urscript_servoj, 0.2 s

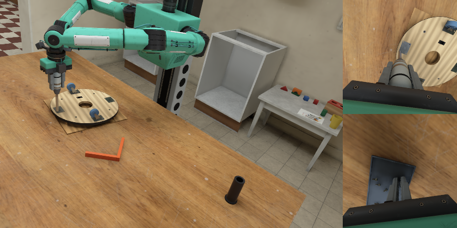R joints 70 87 -87 120 -100 76 -11, 418 -467 15, 0 0 -100, -71 71 1, 6. L joints 102 7 -109 51 -69 84 -50, 760 54 169, 0 -1 -100, -100 0 0, 35. Torso joints 535. Base. Camera 1305 999 752, -71 -47 -52, -63 75 19
servoj([1.2171, 1.5224, -1.5234, 2.0930, -1.7454, 1.3181, -0.1930]) # right
rq_move(241) # right
servoj([1.7784, 0.1266, -1.9071, 0.8814, -1.2105, 1.4649, -0.8683]) # left
rq_move(174) # left
set_torso([0.535])
set_base([0.000, 0.000, 0.0000])

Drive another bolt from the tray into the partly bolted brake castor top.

servoj([1.2154, 1.5213, -1.5251, 2.0908, -1.7461, 1.3155, -0.1942]) # right
rq_move(236) # right
servoj([1.7775, 0.1201, -1.9061, 0.8738, -1.2100, 1.4665, -0.8690]) # left
rq_move(255) # left
set_base([0.000, 0.000, 0.0001])
